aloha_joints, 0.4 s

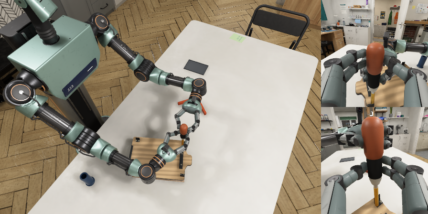R joints 39 -4 51 88 -76 0, 659 28 206, 19 98 1, 98 -19 0, 22, tips 0 -20 145, 12 20 146, -12 20 147. L joints 42 4 58 90 -84 9, 661 41 254, 15 -99 -4, -99 -15 -1, 27, tips 0 23 145, 12 -21 146, -12 -21 146. Torso joints 671. Base. Camera 831 -374 1088, -32 46 -83, 86 51 -5
[0.733, 0.066, 1.007, 1.563, -1.464, 0.166, 0.22, 0.000, 0.023, 0.145, 0.012, -0.021, 0.146, -0.012, -0.021, 0.146, 0.684, -0.066, 0.895, 1.533, -1.332, 0.006, 0.18, 0.000, -0.020, 0.145, 0.012, 0.020, 0.146, -0.012, 0.020, 0.147, 0.671, 0.000, 0.000, 0.000]

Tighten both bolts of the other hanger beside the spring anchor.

[0.682, 0.066, 1.102, 1.548, -1.409, 0.216, 0.10, 0.000, -0.009, 0.129, 0.012, 0.004, 0.136, -0.012, 0.005, 0.136, 0.754, -0.060, 0.780, 1.549, -1.391, -0.038, 0.21, 0.000, -0.022, 0.145, 0.012, 0.022, 0.146, -0.012, 0.022, 0.147, 0.671, 0.000, 0.000, 0.000]
